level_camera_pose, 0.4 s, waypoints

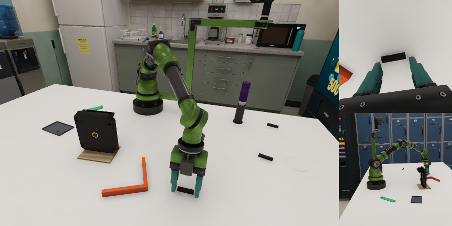R 58 440 370, -4 99 -16, 96 0 -27, 57. Camera 468, 1 47 89, 100 -3 0
R515610342496599484596500473057

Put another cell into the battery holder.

R515611342496599483596500473052
